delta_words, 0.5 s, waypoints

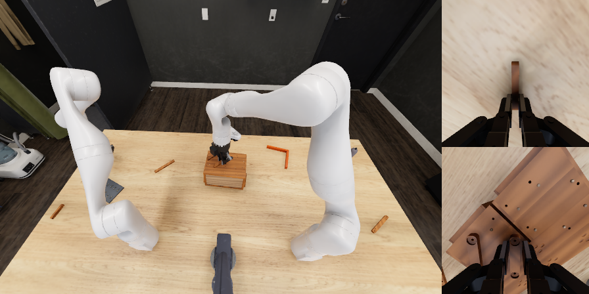R 5 663 472, 1 100 0, 62 0 -78, 19. L -651 789 566, 0 100 0, 77 0 64, 8. Camera 1581, 0 77 64, 100 0 0

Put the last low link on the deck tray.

R up 9 tipaway 0 L right 5 up 18 near 1 tipaway 0 close 8
